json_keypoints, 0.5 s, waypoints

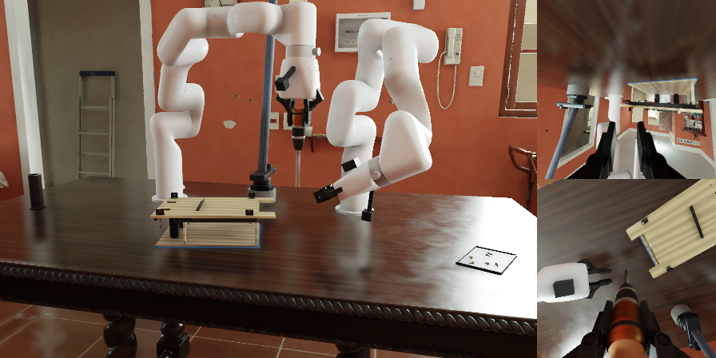R 348 185 322, 2 0 -100, -32 -95 0, 34. L 351 263 122, -30 -84 -46, 95 -30 -7, 27. Camera 1505 369 386, -96 -22 -19, -22 97 1
{"right": {"points": [346.3, 185.2, 441.6, 356.7, 210.3, 321.7, 339.6, 159.2, 321.6]}, "left": {"points": [386.7, 363.1, 176.6, 372.8, 255.5, 120.3, 328.5, 269.5, 123.7]}}

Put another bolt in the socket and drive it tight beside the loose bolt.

{"right": {"points": [427.8, 112.5, 433.3, 442.8, 129.3, 313.4, 415.3, 95.2, 313.1]}, "left": {"points": [414.5, 447.7, 193.3, 400.8, 369.4, 100.5, 361.6, 362.4, 123.6]}}
